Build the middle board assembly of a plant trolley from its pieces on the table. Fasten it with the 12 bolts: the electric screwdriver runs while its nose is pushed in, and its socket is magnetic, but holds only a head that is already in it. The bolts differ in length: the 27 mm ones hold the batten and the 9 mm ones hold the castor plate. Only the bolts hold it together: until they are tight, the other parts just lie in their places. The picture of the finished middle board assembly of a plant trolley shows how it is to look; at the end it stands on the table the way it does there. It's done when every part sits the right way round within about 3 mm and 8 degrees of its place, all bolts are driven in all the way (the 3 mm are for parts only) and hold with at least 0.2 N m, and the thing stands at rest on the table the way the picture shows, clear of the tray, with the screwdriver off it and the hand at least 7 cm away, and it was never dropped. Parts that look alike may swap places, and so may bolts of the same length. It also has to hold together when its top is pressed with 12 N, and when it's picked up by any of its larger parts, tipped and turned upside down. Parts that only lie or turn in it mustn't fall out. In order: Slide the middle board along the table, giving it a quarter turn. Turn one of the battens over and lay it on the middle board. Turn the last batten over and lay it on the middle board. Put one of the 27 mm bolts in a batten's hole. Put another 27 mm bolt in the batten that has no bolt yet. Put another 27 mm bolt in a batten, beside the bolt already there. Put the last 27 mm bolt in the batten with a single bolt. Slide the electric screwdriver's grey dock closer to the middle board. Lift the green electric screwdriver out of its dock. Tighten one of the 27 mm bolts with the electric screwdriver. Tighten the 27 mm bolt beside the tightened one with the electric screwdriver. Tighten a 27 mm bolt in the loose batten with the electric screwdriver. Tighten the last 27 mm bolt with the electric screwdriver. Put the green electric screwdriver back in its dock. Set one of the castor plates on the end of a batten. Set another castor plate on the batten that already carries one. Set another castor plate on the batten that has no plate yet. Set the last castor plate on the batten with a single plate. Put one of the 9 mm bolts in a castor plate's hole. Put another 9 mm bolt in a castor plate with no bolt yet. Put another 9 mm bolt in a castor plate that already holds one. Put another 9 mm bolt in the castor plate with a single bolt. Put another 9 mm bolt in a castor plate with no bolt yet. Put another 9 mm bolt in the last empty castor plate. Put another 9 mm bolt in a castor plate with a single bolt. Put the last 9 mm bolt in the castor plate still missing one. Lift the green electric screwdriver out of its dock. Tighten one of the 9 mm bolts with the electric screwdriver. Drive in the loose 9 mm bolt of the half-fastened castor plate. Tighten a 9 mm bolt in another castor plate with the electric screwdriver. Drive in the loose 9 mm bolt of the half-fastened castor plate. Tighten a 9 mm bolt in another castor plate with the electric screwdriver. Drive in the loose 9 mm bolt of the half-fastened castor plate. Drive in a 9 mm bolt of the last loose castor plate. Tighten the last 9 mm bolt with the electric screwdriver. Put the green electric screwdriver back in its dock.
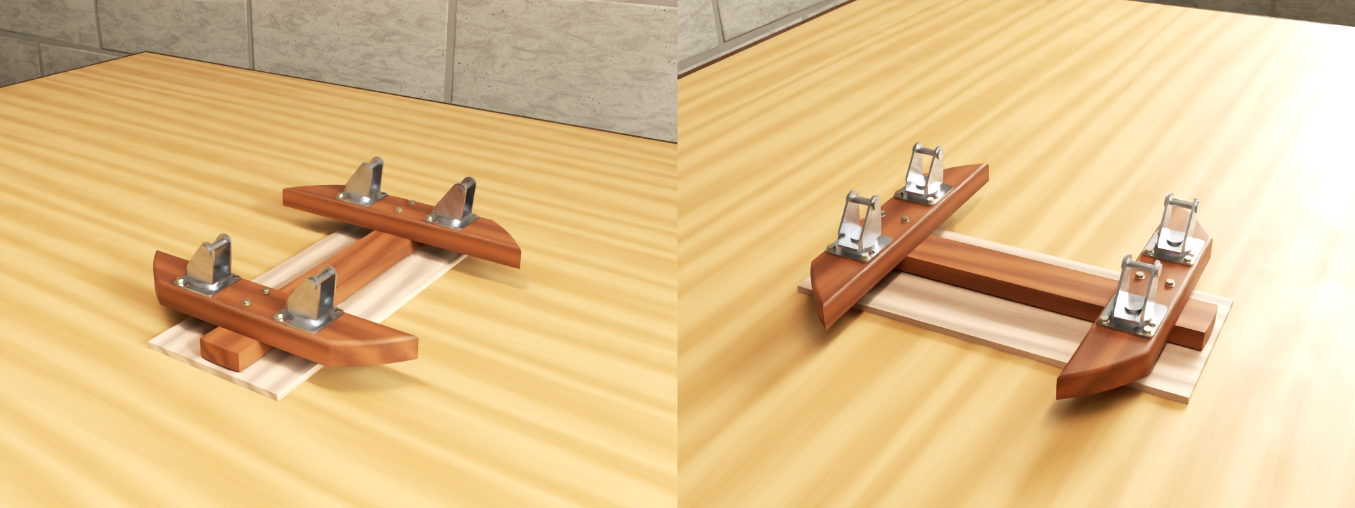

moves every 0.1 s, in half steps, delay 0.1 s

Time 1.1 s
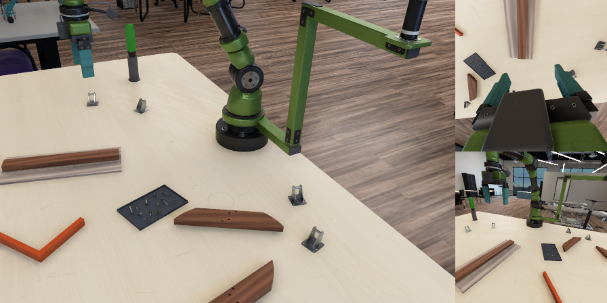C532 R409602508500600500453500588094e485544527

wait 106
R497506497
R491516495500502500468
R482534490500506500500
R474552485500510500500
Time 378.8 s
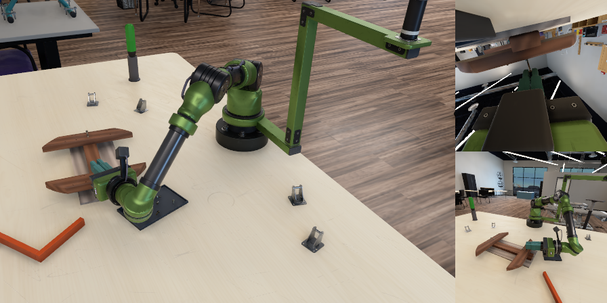C532 R422647464439510579421498439006e493591465

R499496504486500488500
R496500507482500484500
R495502506478500483500
R496504507476500482500
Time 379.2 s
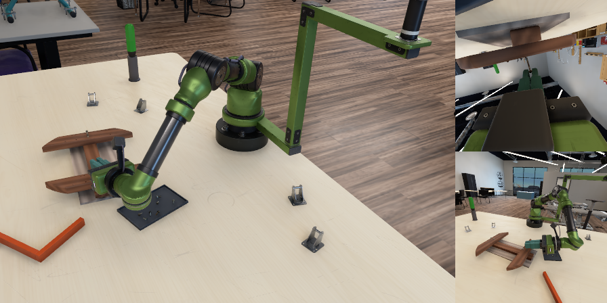C532 R422647465441524577421498439006e491585468

R498504506476500482500
R498504506478500483500
R498504506481500486500
R497504503488500492500
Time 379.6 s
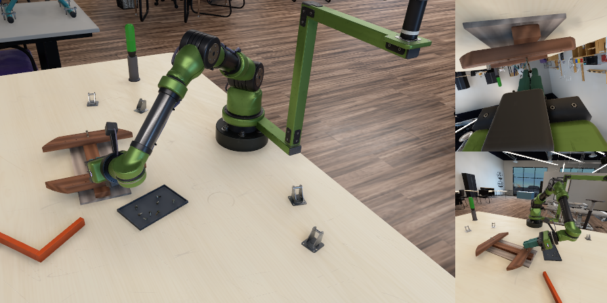C532 R421648466445545571420498440006e487575475

R499504502
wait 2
R499500502
hold
R499502502
R499502502
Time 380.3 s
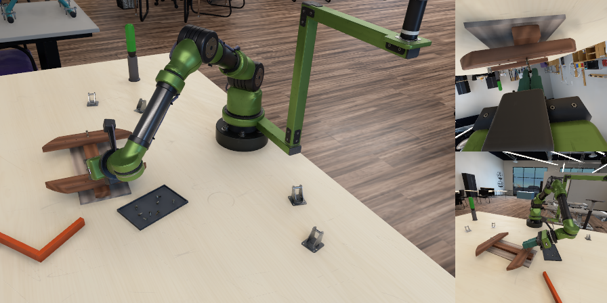C532 R421649467446548569420498440006e486573478

R499502502503500503500
R500500500508500507500
R503500497515500510500
R502500494521500516500
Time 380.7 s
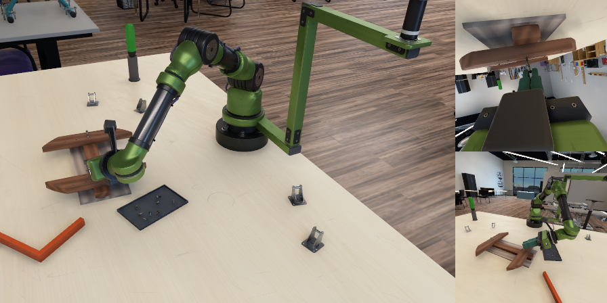C532 R421648467445545570420497440006e486574476

R504502493525500520500
R505502494525500520500
R507504492524500518500
R507504492522500517500
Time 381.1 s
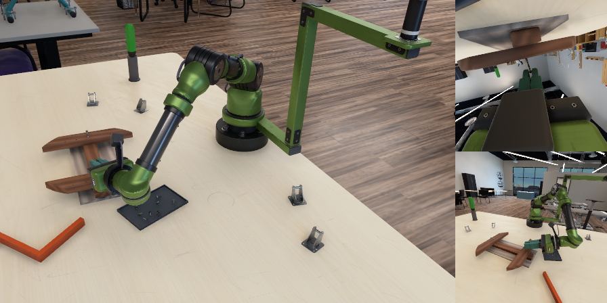C532 R422648465441525577421497439006e491584469

R505506494516500512500
hold
hold
hold
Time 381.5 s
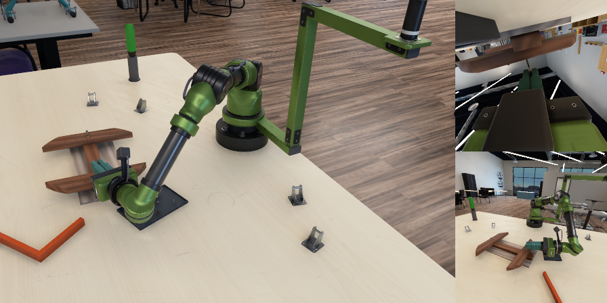C532 R422648464439509579421497439006e494592465

hold
hold
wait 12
R502504501
R502500501
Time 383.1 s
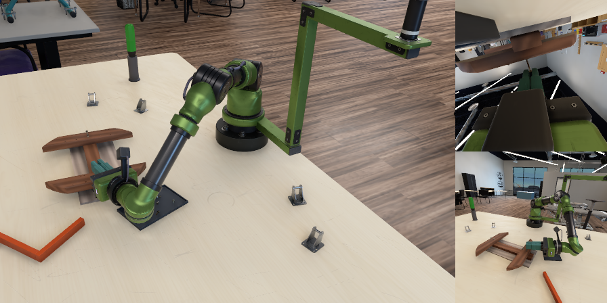C532 R422648464439509579421497439006e494591465

R502498501495500496500
R499496502489500491500
R496496505482500487500e479458524
R493500505478500483500
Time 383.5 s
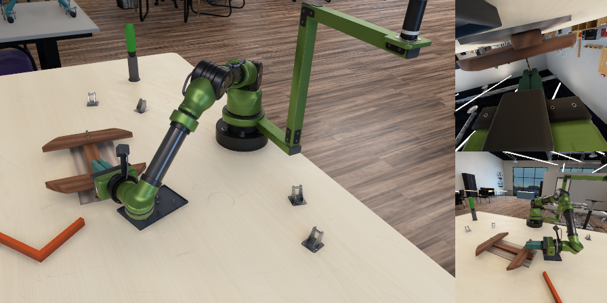C532 R422647464439515578421498439006e493588466

R493502505476500482500
R493504505476500482500
R493504505478500483500
R495504506481500486500
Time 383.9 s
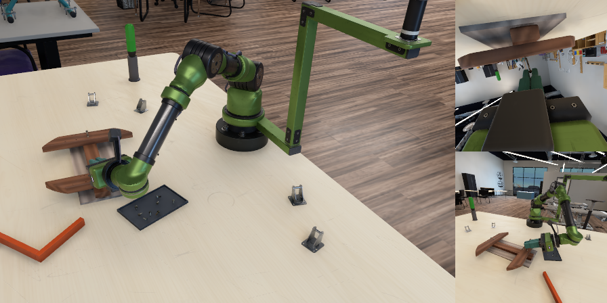C532 R421648465443536574420498439006e488578473

R496504505484500488500
R497504503
hold
R499502502
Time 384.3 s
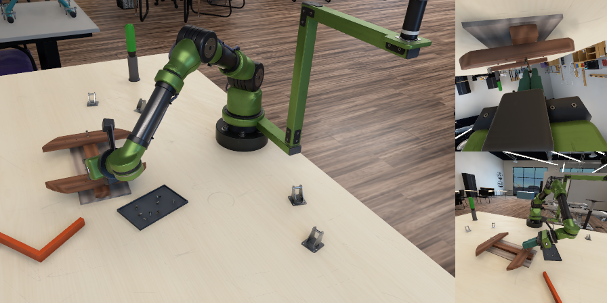C532 R420648466446549569420497440006e485573478

hold
R499502502
hold
R499500502
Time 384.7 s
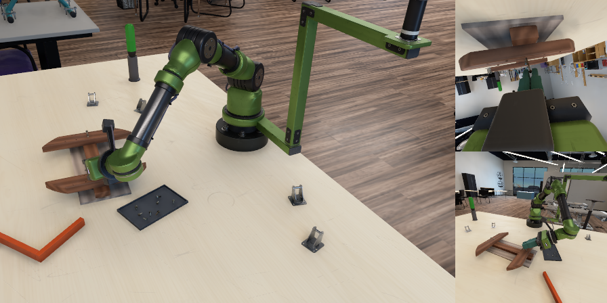C532 R420649466446549569420497440006e485573478

R499500502503500500500
R500500500507500504500
R501500498512500511500
R504500495518500516500
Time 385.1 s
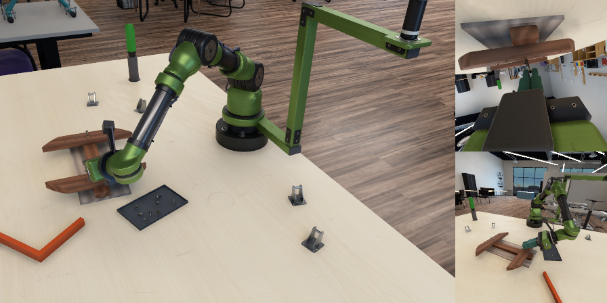C532 R420649466445545571420498440006e485574477

R505500494524500518500
R507500492525500520500
R508502491525500520500
R508502491524500518500
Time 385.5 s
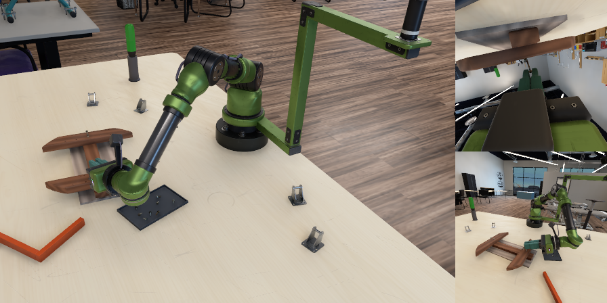C532 R421648465441524577421497439006e490583470

R507504492518500513500
R504504495508500507500
hold
hold
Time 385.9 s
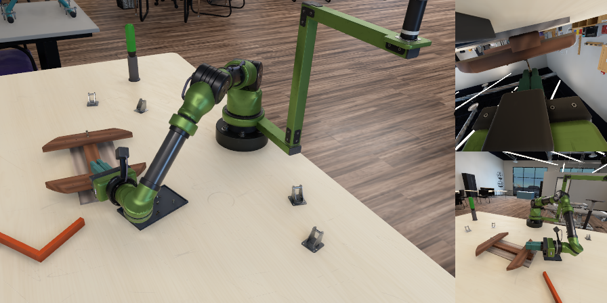C532 R422648464439510579421497439006e493591465

hold
hold
hold
hold
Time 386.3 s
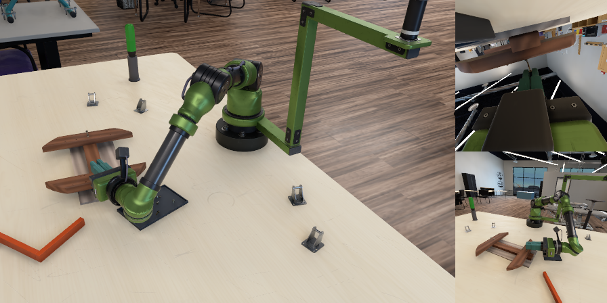C532 R422648464439510579421497439006e493591465

hold
hold
hold
hold
